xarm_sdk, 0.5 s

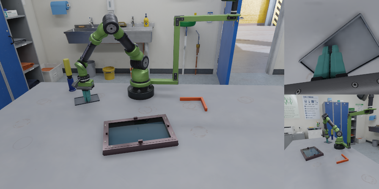R 116 -313 17, 0 0 -100, -2 -100 0, 6. Camera 1145 189 581, -88 -14 -45, -14 99 -4
arm.set_servo_cartesian([116.4, -313.4, 17.2, -180.0, -0.1, -1.2])
arm.set_gripper_position(54)

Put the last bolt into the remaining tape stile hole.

arm.set_servo_cartesian([152.8, -280.1, 44.0, -175.5, -2.1, 3.9])
arm.set_gripper_position(0)
